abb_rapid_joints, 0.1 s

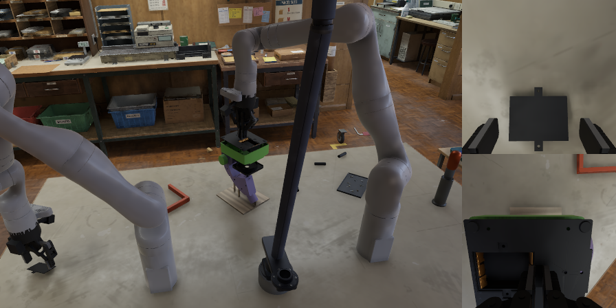R joints 40 24 -7 79 0 74 77, 405 23 292, 1 7 -100, 84 53 5, 7. L joints -95 39 -28 118 34 32 67, 156 697 43, -1 0 -100, -41 -91 1, 79. Camera -644 199 813, 86 -11 -50, -14 -99 -3
T_ROB_R: MoveAbsJ [39.8,24.2,-6.5,78.9,0.4,73.7,76.6], vmax, fine, tool0;
T_ROB_R: g_MoveTo 6.9;
T_ROB_L: MoveAbsJ [-95.2,38.6,-28.2,117.7,34.0,32.1,67.2], vmax, fine, tool0;
T_ROB_L: g_MoveTo 79.2;

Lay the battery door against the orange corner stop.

T_ROB_R: MoveAbsJ [39.6,24.4,-6.6,80.3,0.4,72.0,76.6], vmax, fine, tool0;
T_ROB_R: g_MoveTo 0.0;
T_ROB_L: MoveAbsJ [-94.1,39.9,-26.4,118.3,35.6,29.8,65.9], vmax, fine, tool0;
